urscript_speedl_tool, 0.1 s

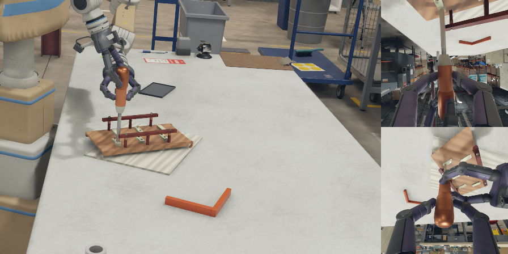R -143 517 1648, 44 90 -6, 14 0 99, 29, tips 0 -23 145, 0 22 145. L -143 566 1654, 16 31 -94, 99 0 17, 24, tips 0 21 145, 0 -19 145. Base. Camera 739, 3 36 93, 100 -9 0

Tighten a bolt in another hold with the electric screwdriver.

speedl(in_tool([0.003, 0.000, 0.005, 0.00, 0.00, 0.00]), a=5) # right
rq_move(227) # right
set_thumb([0.000, 0.000, 0.000]) # right
set_index([0.000, 0.000, 0.000]) # right
speedl(in_tool([0.008, 0.003, 0.005, 0.00, 0.00, 0.00]), a=5) # left
rq_move(238) # left
set_thumb([0.000, 0.000, 0.000]) # left
set_index([0.000, 0.000, 0.000]) # left
set_base([0.000, 0.000, 0.00])
